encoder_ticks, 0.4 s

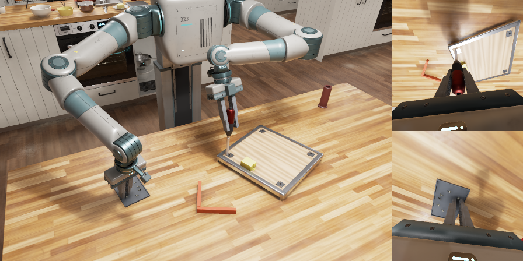R joints 81 56 -107 85 -90 82 11, 543 -477 18, -28 -10 -96, 32 -95 0, 10. L joints 87 8 -92 112 -114 97 -67, 541 -55 181, 35 6 -94, -17 99 -1, 32. Torso joints 704. Camera 1320 -554 820, -74 34 -58, 42 91 0
2974,2685,830,3017,1024,2981,2170,10,3033,2139,1003,3327,755,3157,1289,32,704

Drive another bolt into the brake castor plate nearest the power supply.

2973,2686,829,3017,1024,2979,2170,6,3034,2138,1003,3327,756,3158,1289,22,704
